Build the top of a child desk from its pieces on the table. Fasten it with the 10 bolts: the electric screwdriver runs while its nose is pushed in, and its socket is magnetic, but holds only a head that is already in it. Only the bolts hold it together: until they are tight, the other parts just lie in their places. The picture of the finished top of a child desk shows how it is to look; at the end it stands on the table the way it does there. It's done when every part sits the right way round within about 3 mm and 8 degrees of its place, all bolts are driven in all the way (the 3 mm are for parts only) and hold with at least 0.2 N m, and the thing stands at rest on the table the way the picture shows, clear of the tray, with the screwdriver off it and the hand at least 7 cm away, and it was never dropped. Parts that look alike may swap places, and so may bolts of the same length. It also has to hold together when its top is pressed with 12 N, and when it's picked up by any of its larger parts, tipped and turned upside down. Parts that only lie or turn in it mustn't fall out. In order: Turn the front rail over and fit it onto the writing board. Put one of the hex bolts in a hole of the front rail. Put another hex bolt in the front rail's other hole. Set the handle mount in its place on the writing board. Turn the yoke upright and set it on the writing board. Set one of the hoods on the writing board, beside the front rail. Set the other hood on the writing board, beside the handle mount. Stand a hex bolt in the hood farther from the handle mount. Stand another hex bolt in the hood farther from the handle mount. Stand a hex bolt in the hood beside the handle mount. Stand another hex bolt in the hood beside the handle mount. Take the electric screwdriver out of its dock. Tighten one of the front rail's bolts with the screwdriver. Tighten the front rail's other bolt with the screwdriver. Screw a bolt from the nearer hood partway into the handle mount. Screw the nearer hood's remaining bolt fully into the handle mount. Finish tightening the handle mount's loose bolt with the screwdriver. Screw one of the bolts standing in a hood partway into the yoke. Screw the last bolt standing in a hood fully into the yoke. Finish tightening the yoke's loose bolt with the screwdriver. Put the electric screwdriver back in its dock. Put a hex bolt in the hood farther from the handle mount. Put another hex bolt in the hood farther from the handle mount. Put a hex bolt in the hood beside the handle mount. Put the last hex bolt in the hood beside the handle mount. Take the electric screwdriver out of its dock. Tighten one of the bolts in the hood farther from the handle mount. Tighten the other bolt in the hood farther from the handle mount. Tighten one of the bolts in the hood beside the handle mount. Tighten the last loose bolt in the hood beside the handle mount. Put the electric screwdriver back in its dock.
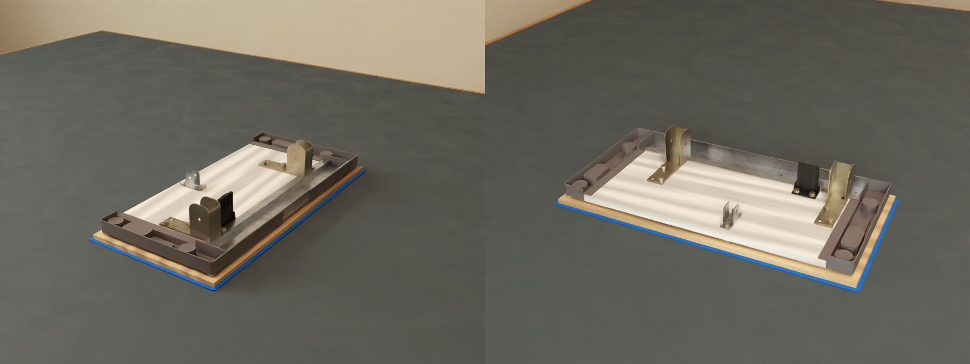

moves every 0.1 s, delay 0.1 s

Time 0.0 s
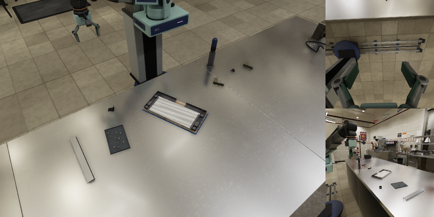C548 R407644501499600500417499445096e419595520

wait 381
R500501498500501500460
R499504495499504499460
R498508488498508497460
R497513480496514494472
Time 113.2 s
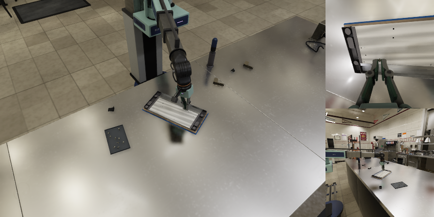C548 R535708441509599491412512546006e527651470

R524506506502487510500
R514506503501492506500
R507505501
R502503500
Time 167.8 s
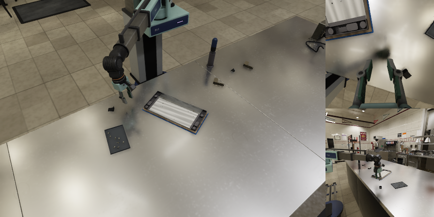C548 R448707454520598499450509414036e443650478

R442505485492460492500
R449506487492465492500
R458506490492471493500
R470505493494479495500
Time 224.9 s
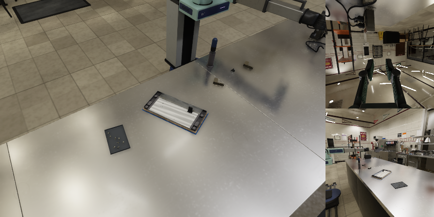C548 R752657582551528581415500553029e706641554

B500554500
B499550500
B499547499
B499544500
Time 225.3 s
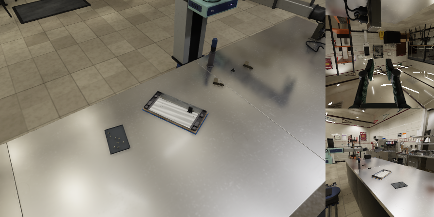C548 R770657594551528581415500553029e725641567

B499541500
B500538500
B500534499
B499530500
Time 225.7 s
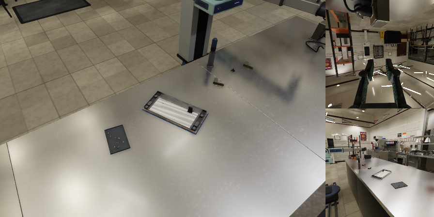C548 R784657603551528581415499553029e738641576

B499526500
B500523500
B500519500
B499515500
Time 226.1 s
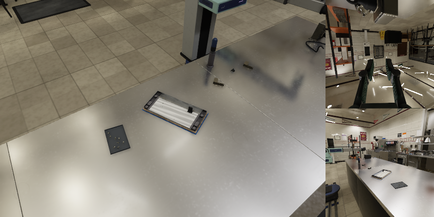C548 R792657608551528581415499553029e746641581

B500510500
B500506500
hold
hold
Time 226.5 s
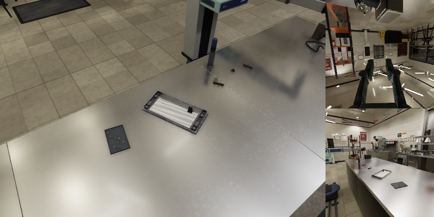C548 R795657610551528581415500553029e749641583

hold
hold
hold
hold
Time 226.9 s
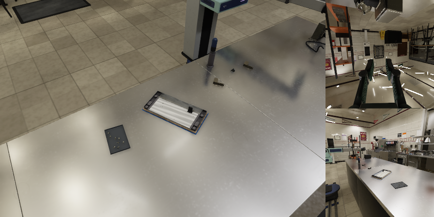C548 R795657610551528581415500553029e749641583

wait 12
R499500500500500500496
R496502498499501501500
R490504496498502503500
R481507492496503506500
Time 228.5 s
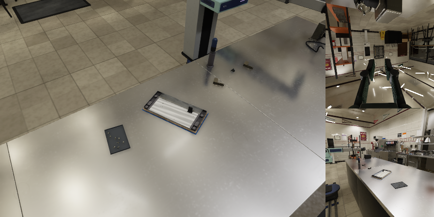C548 R793657610552529581416499554025e748641583

R471509489494505509500
R461513484492506512500
R452516480491508515500
R446519478490509517500
